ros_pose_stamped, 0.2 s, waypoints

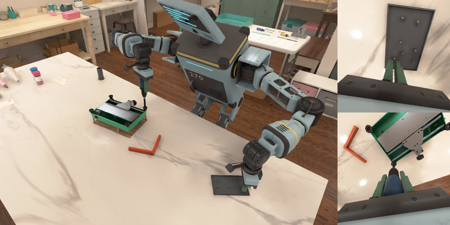R 439 -160 217, 2 0 -100, -17 -99 0, 34. L 502 479 23, 0 0 -100, -85 -53 1, 6. Base. Camera 1126 597 827, -61 -52 -60, -65 76 1
right_pose: {position: {x: 0.4394, y: -0.1601, z: 0.2165}, orientation: {x: 0.996, y: -0.085, z: 0.009, w: 0.001}}
right_gripper: {position: 0.0340}
left_pose: {position: {x: 0.5025, y: 0.4787, z: 0.0229}, orientation: {x: 0.875, y: -0.483, z: -0.001, w: 0.003}}
left_gripper: {position: 0.0062}
base: {forward: 0.0000, left: 0.0000, turn_left: 0.000}

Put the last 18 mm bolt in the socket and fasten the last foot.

right_pose: {position: {x: 0.4393, y: -0.1599, z: 0.2156}, orientation: {x: 0.996, y: -0.085, z: 0.007, w: 0.000}}
right_gripper: {position: 0.0002}
left_pose: {position: {x: 0.5025, y: 0.4787, z: 0.0179}, orientation: {x: 0.875, y: -0.483, z: 0.000, w: 0.003}}
left_gripper: {position: 0.0081}
